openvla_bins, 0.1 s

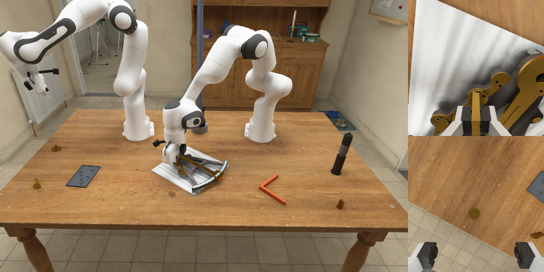R -754 -209 1263, 29 71 64, 49 47 -74, 80. L -138 106 1265, -1 85 53, 29 -50 81, 7. Camera 822, 1 -85 -53

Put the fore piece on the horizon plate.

128 128 128 128 128 128 255 128 128 128 128 128 128 69
